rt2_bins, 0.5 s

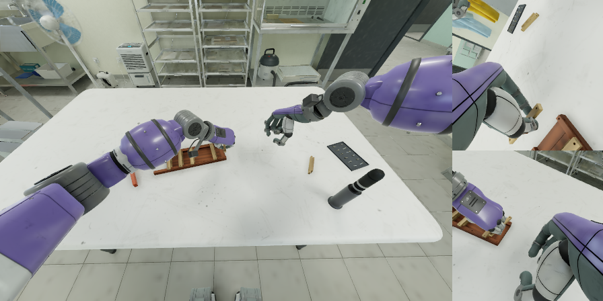R 503 -145 956, -26 31 -91, 93 33 -16, 14, tips 17 27 106, 17 67 108, 6 43 74, -10 40 66. L 576 7 840, 39 2 -92, -10 99 -2, 0, tips 15 -37 125, 16 -57 125, 7 -45 64, -10 -42 57. Base. Head 0 50. Camera 164 0 1309, 64 0 -77, 0 -100 0

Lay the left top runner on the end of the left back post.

0 128 96 112 112 121 58 218 128 128 128 128 128 128 128 128 128 128 128 128 138 131 91 129 127 153 255 128 128 128 128 128 128 128 128 128 128 128 128 128 128 128 128 128
